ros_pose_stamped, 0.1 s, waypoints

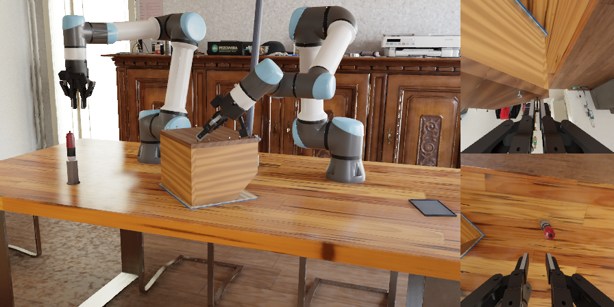R 480 -482 302, 0 0 -100, 11 -99 0, 27. L 568 44 238, 4 -72 -69, 100 6 0, 6. Camera 1868 602 491, -92 -33 -22, -34 94 0
right_pose: {position: {x: 0.4799, y: -0.4818, z: 0.3017}, orientation: {x: -0.998, y: -0.057, z: -0.002, w: 0.000}}
right_gripper: {position: 0.0273}
left_pose: {position: {x: 0.5676, y: 0.0435, z: 0.2381}, orientation: {x: 0.631, y: 0.668, z: -0.270, w: 0.288}}
left_gripper: {position: 0.0061}

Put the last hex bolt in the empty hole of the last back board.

right_pose: {position: {x: 0.4798, y: -0.4822, z: 0.3018}, orientation: {x: -0.998, y: -0.058, z: -0.001, w: 0.002}}
left_pose: {position: {x: 0.5678, y: 0.0435, z: 0.2374}, orientation: {x: 0.631, y: 0.668, z: -0.270, w: 0.289}}
left_gripper: {position: 0.0052}
